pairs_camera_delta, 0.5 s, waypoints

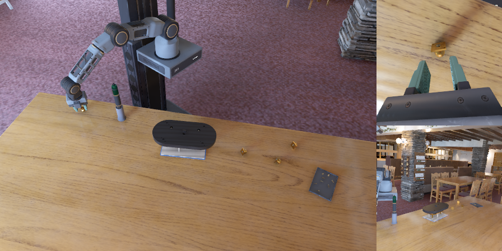R -590 -101 1500, -7 50 86, 97 -18 18, 38. Base. Camera 1088, 1 -68 -73

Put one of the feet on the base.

position x=+0 y=+3 z=+4 rotation rx=+0.2 ry=-0.1 rz=+0.3 grip=-2 | base forward=+0 left=+0 turn_left=+0.0
